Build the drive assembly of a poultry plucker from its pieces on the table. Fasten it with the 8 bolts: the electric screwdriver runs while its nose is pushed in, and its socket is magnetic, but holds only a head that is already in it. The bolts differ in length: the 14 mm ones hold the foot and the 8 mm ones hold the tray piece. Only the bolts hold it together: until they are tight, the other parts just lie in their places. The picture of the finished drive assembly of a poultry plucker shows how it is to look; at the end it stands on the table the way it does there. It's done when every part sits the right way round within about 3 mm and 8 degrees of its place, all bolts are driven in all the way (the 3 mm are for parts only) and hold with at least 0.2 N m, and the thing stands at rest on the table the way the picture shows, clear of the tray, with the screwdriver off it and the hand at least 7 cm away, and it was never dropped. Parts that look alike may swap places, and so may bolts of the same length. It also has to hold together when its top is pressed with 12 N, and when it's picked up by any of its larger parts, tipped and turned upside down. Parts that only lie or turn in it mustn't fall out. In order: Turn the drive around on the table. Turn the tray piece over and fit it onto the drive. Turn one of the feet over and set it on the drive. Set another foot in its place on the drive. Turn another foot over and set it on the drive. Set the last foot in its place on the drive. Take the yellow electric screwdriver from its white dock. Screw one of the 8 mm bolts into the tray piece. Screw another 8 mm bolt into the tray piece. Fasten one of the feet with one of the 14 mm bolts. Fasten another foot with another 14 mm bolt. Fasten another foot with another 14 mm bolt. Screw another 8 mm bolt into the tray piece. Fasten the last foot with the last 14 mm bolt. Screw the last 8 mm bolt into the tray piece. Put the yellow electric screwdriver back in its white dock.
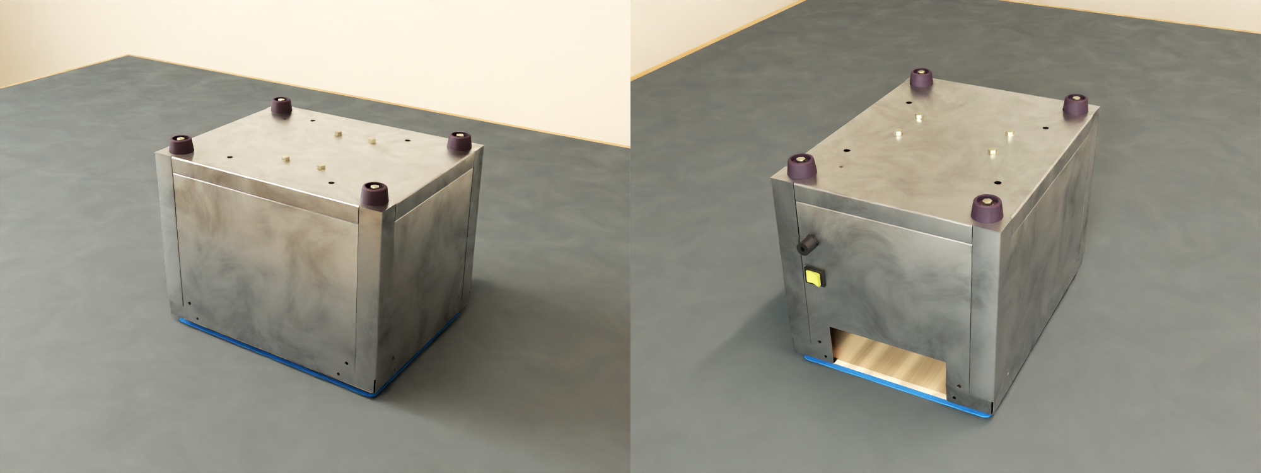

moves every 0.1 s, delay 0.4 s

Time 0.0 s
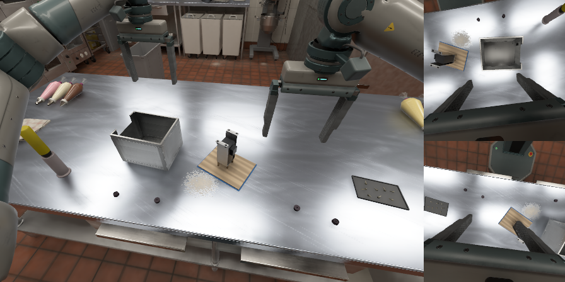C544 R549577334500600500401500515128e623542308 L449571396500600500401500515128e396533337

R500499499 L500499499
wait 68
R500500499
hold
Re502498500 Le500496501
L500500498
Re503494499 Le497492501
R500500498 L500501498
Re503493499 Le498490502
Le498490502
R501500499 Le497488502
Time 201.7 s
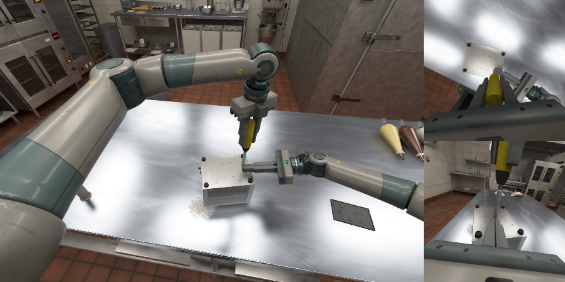C544 R528643360404525514515500599001e635595284 L527608360500600500589500545032e443550348

L498499499500536500500
L498499499500524500500
L499498499500513500500
L499498499
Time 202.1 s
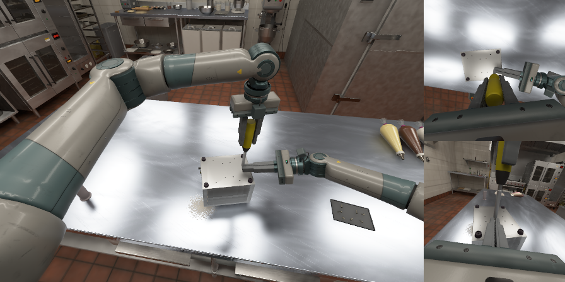C544 R528643360404525514515500599001e635595284 L527608360500600501600500507032e443550348

hold
hold
hold
hold
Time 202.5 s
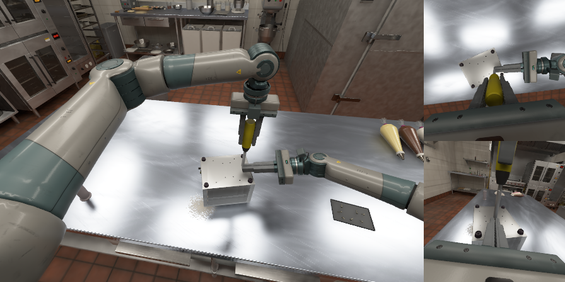C544 R528643360404525514515500599002e635595284 L527608360500600500599500486032e443550348

R499499499500500500514
R499499499500500500507
hold
hold
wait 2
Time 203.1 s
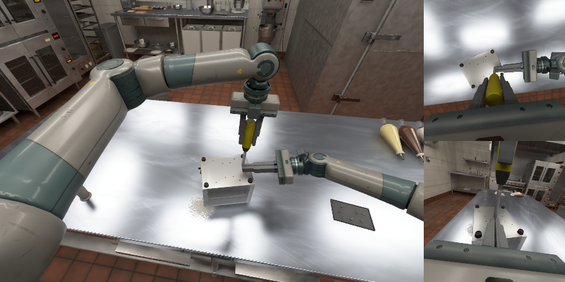C544 R528643360404525514515500599016e635595284 L527608360500600500599500485032e443550348

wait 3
L498497499
L495497499
R499499500 L491497498
R499499501500500500505 L486499496
R499499503 L482503491
R499499504500500500503 L480507488
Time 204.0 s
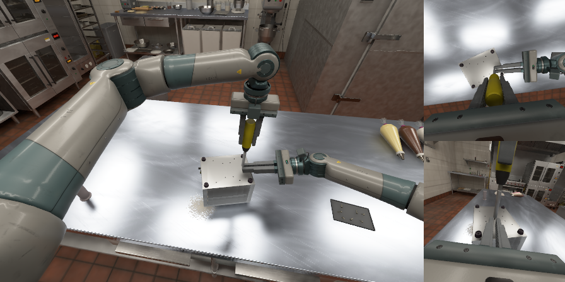C544 R528643360404525514515501599007e635595284 L527608360500600500599500485032e443550348

R500499505 L481511485
R500499505 L485513486
R500499504 L490512489
R500499503 L494510493
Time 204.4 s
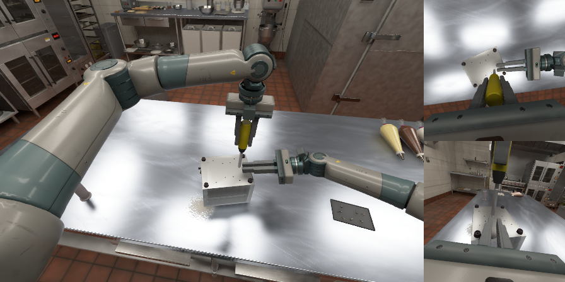C544 R528643361404525514515501599015e635595285 L522609358501600500599499485032e438551348

L497507497
L498504499
L499502499
hold
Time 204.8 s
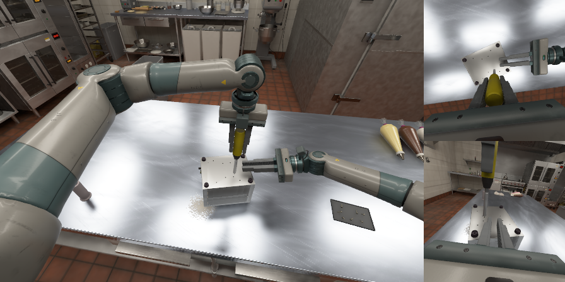C544 R528643363404525514515501599015e634595286 L519614355501600500599500485032e434553348

hold
hold
hold
hold
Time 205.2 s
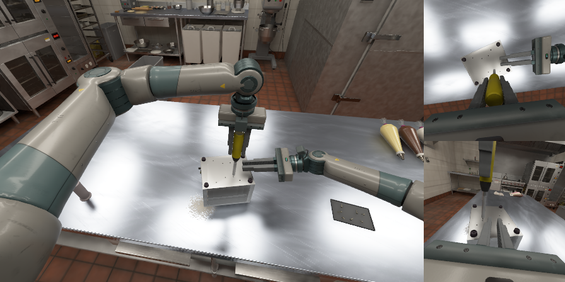C544 R528643363404525514515501599015e634595286 L519616355500600500599500485032e434554348

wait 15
L499499499
hold
L499500499
L499500499
L499500499
L498501498
hold
L498501498
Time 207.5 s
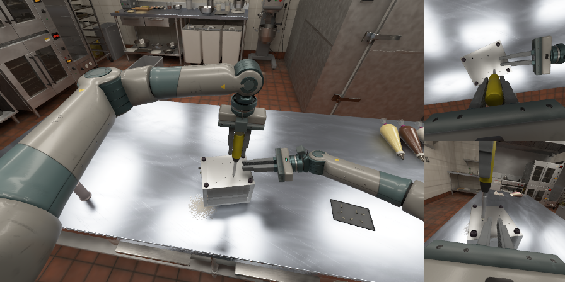C544 R528643363404525514515501599015e634595286 L519616355500600500599500485032e434555348

L499501499
L499501499
L499501499
L499501499
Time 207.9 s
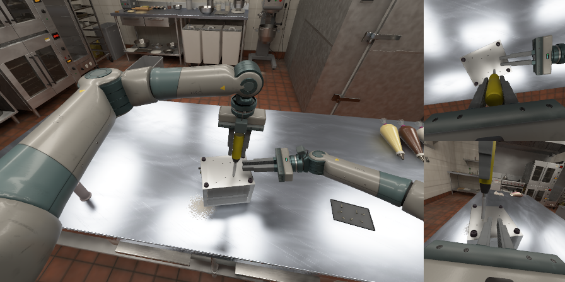C544 R528643363404525514515501599015e634595286 L519617355500600500599500485032e434555348

L499502498
hold
L499498499
hold
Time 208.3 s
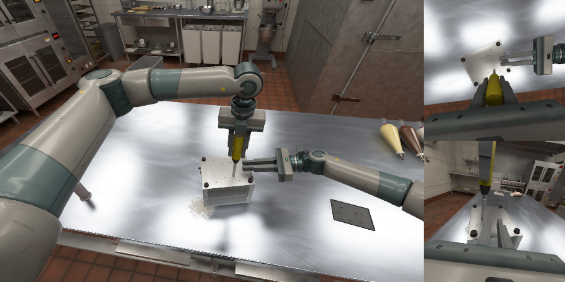C544 R528643363404525514515501599015e634595286 L519618355500600500599500485032e434556348

hold
hold
hold
hold
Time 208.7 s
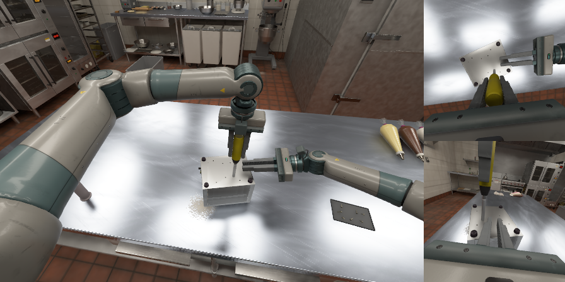C544 R528643363404525514515501599015e634595286 L519618355500600500599500485032e434556348

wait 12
L499500499
L499502499
L499504499
L499506499
L499505499
L499503499
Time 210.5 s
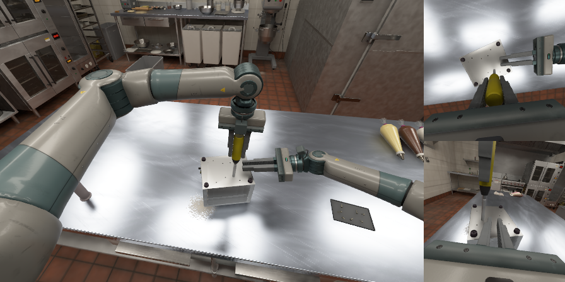C544 R528643363404525514515501599015e634595286 L519618355500600500599500485032e434556348

hold
L498503499
hold
hold
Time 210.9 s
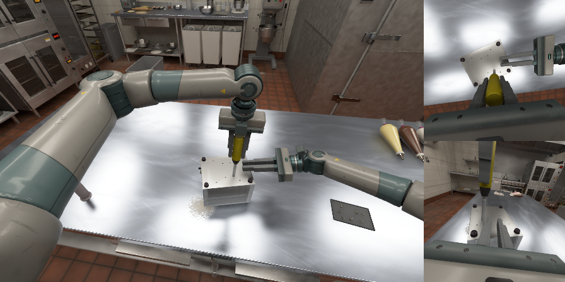C544 R528643363404525514515501599015e634595286 L519619355500600500599500485032e435556348

L499503499
hold
L499504499
hold
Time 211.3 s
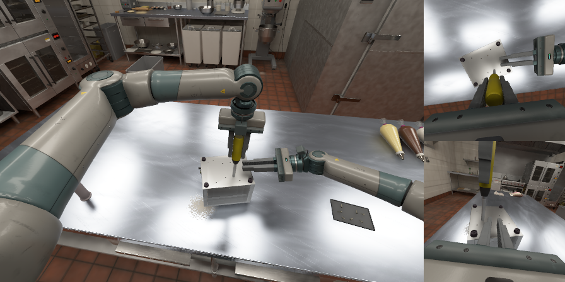C544 R528643363404525514515501599015e634595286 L519619355500600500599500485032e434557348

hold
hold
hold
hold
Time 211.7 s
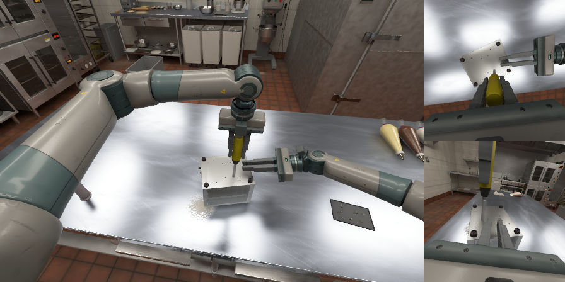C544 R528643363404525514515501599015e634595286 L519619355500600500599500485032e435557348

hold
L499504499
hold
hold
